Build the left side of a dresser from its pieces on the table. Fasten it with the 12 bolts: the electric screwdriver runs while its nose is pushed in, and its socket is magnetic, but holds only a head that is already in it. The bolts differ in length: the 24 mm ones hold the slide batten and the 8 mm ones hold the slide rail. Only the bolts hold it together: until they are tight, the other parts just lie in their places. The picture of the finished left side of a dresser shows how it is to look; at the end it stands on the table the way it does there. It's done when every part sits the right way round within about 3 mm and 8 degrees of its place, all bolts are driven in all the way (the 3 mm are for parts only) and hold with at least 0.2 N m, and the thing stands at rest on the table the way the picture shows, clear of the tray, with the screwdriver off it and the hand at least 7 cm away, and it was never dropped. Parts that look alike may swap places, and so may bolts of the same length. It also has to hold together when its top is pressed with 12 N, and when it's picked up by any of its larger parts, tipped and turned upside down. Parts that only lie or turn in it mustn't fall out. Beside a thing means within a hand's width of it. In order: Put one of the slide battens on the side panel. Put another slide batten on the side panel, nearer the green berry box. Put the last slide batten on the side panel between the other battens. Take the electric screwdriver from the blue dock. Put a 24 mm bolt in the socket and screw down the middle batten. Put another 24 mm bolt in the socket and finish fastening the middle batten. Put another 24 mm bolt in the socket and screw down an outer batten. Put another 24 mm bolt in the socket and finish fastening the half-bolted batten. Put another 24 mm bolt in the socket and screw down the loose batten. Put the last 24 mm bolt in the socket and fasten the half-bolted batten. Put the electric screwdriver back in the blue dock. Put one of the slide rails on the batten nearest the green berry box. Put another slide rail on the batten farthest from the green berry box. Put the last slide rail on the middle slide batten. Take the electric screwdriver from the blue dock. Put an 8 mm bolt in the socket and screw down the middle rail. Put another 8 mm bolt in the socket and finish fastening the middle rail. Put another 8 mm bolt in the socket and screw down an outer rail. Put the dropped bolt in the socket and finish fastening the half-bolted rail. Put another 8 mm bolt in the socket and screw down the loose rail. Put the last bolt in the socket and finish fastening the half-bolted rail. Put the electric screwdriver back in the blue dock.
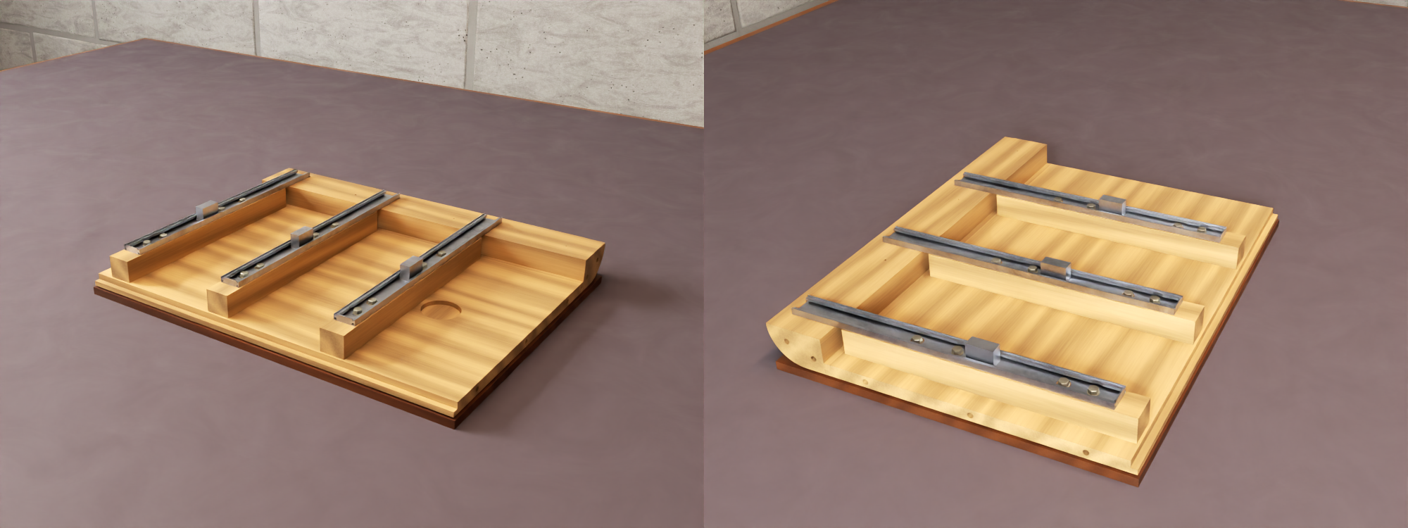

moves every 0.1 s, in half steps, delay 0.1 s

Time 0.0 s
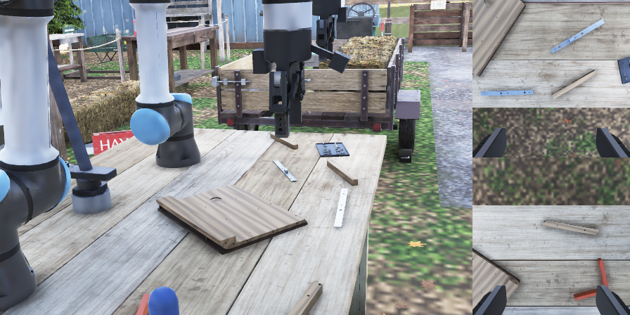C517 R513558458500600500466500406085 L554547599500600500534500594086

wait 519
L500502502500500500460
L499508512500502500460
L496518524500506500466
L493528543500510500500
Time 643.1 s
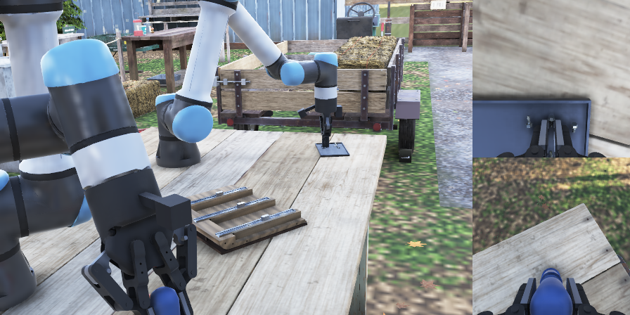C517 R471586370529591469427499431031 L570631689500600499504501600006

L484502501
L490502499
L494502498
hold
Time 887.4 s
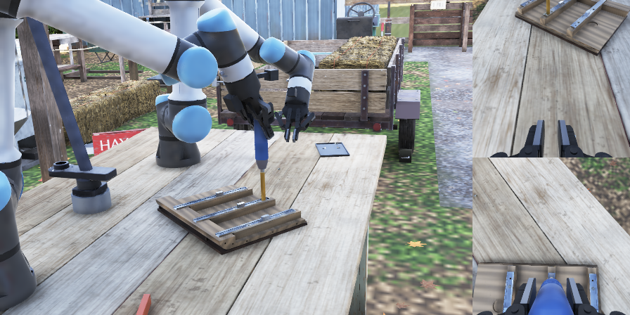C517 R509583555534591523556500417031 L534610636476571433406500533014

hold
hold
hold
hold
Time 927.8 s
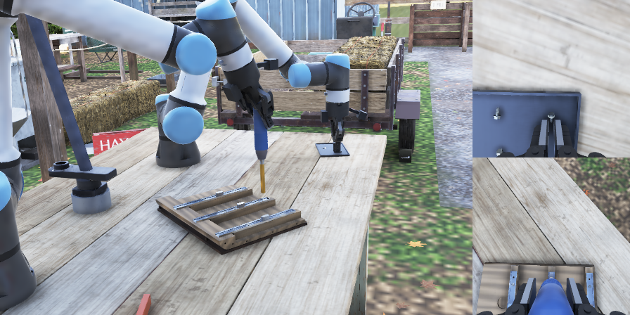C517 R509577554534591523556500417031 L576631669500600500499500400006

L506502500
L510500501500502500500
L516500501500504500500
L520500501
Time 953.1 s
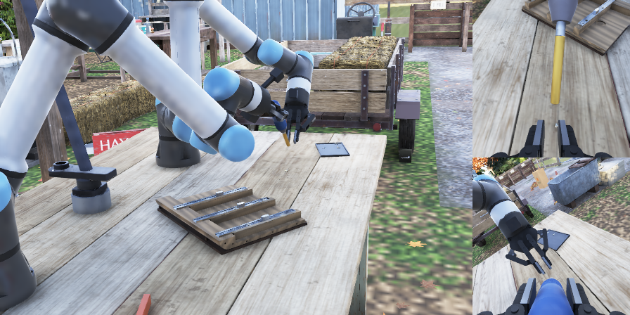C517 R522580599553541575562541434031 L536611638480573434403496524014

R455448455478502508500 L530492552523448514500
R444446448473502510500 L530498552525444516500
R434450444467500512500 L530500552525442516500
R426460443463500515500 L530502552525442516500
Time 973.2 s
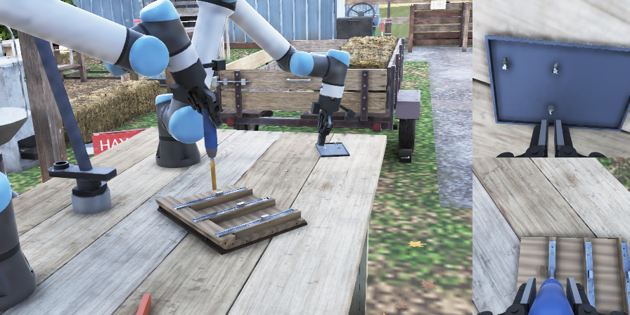C517 R478577564535591524556500417031 L565628683479598499505500400006

L500508500
L500506500500500500500
L500506500
L502506500
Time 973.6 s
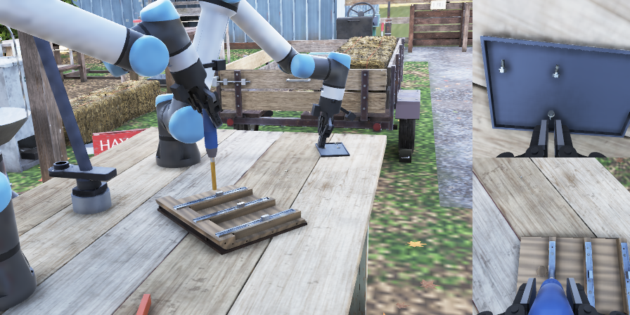C517 R478577564535591524556500417031 L566630683479598498506500400006

hold
L506502500
L512502497500502498500
L518502493500502494500
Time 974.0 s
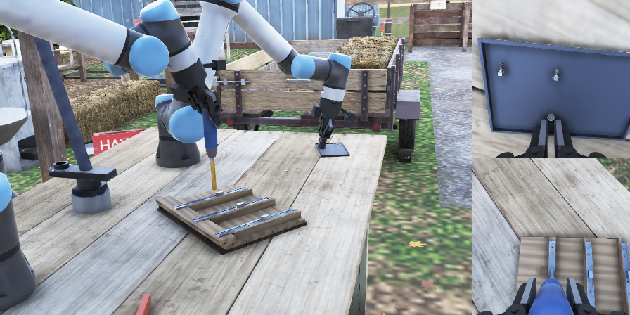C517 R478577564535591524556500417031 L566631683479598498506500400006

L519500491501504492500
L519500489501504492500
L521500488499504490500
L521500490499504490500
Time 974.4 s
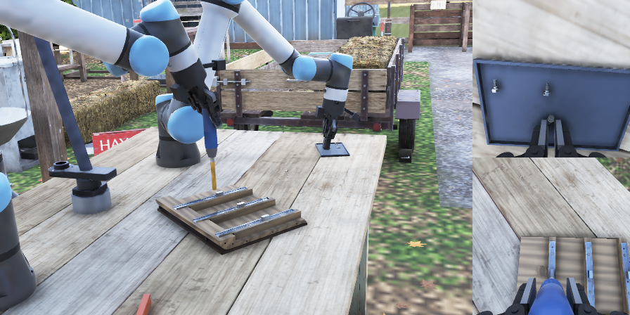C517 R478577564535591524556500417031 L570631681484599499503500400006

L521502490499504490500
L519502491501504490500
L519500491501504490500
L519500489499504492500
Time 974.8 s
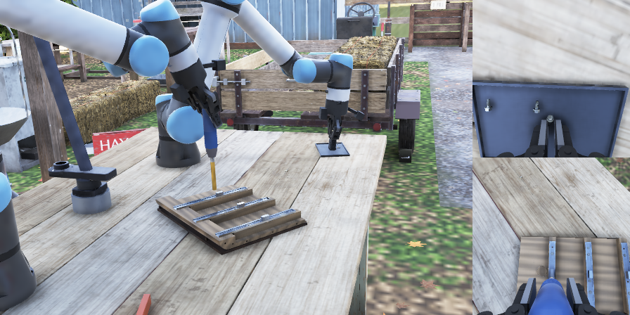C517 R478577564535591524556500417031 L575631679491600500500500400006

L519500489499504492500
L519502491499504490500
L520502493499504492500
L516502495500502496500
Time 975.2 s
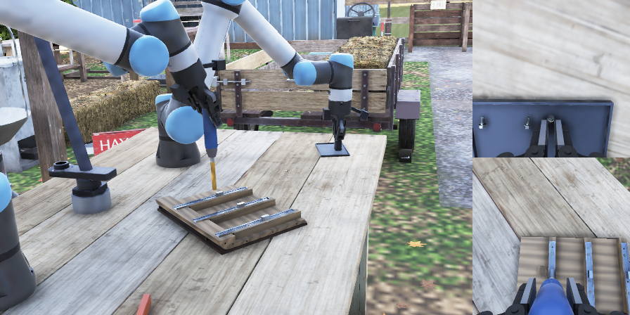C517 R478577564535591524556500417031 L580631676498600500497500400006

L510502497
L506502500
L504504500
hold
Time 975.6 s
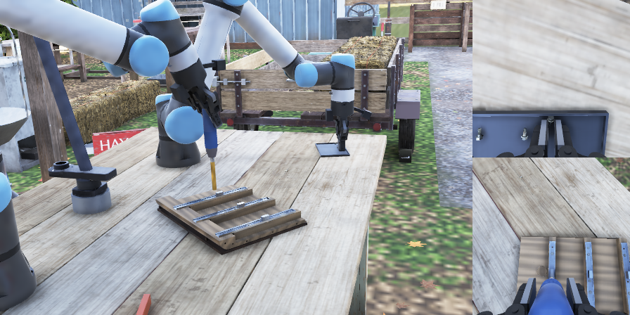C517 R478577564535591524556500417031 L582631676499600500496500400006

L502504500500500498495
hold
L502504500500500500500
hold
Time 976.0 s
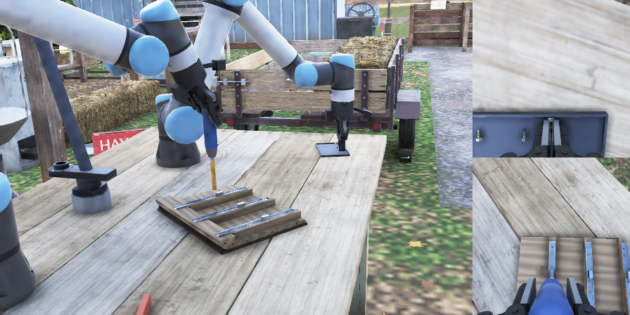C517 R478577564535591524556500417031 L582631676500600500496500400002

hold
hold
hold
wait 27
R502496502 L502502502
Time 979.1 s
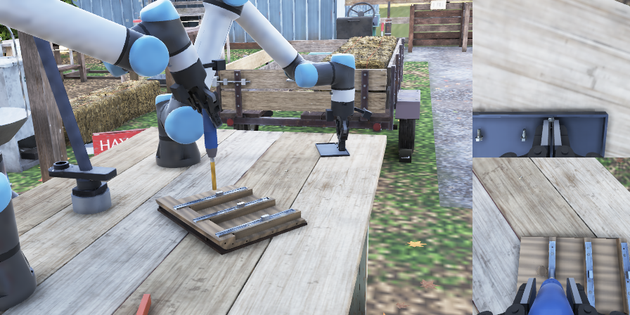C517 R478577564535591524556500417031 L582631676500600500496500400002

R510490505504500500500 L500498502
R523480514510500497500 L498490500500502498500
R538466525520500495500 L494476496498506498500
R553456534527500490500 L485464489494514496500
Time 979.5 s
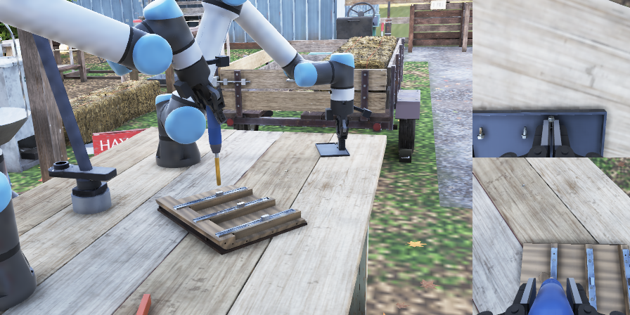C517 R482574566536589528556504417031 L581630676501600500495500400002

R565454544533500488500 L474456478487526493500
R572460553539500487500 L466456466483538489500
R578476557541500485500 L455460455479550487500
R580494559543500483500 L446468450475556486500
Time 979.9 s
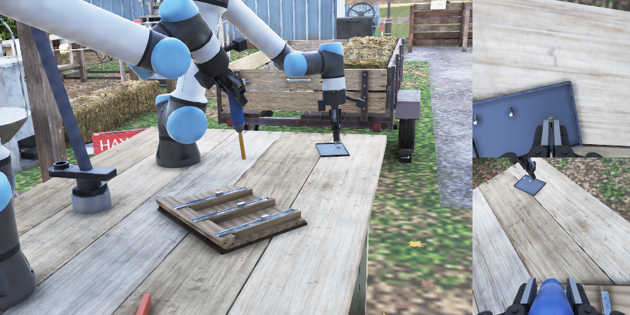C517 R499565578545573552557521421031 L574620668507599487466490406002

R578512557543500485500 L444474450473558484500
R572528555541500485500 L444478448473560484500
R566542554537500487500 L444480446473562484500
R556548548531500490500 L444484446473562484500
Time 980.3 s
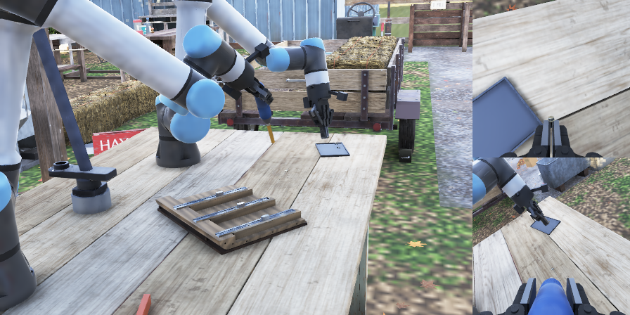C517 R513569589551553568559535428031 L563615659509594467432482429002

R539542539521498490500 L446488450473560484500
R524534530512498495500 L446490450473560484500
R514524521506500498500 L442492448473562484500
R507512512 L442494448473562484500
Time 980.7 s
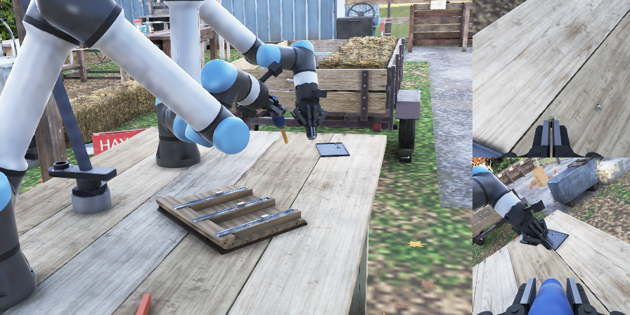C517 R521578597552542574562542433031 L551612647501585448406483470002

L442496448471564484500
R500502502 L444502450473558486500
R500500500502500500500 L451508457477550488500
L462510467483540491500
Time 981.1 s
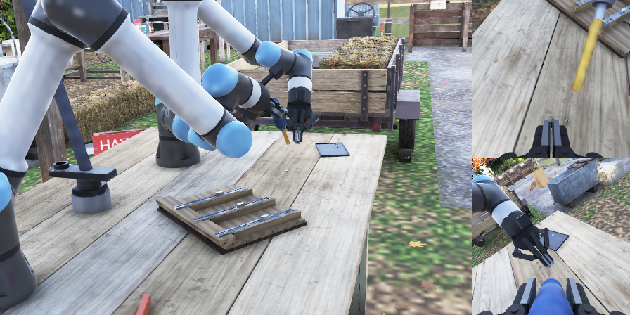C517 R522579598553541574562542433031 L538612637485575435401494516002

L474510478490528495500
L485508487494516496500
hold
L498502498
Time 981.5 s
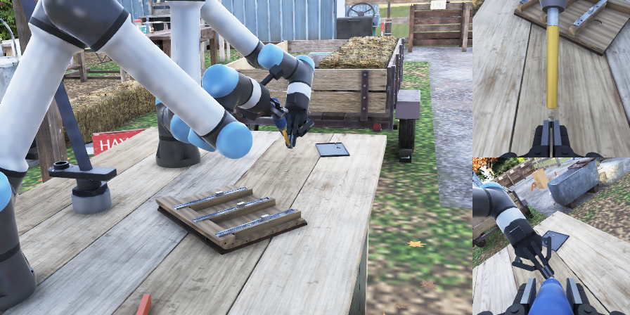C517 R522579598553541575562542433031 L533614632476571433406500533002

L500500500
L500500500
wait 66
R500500502
R500504504
R502504504
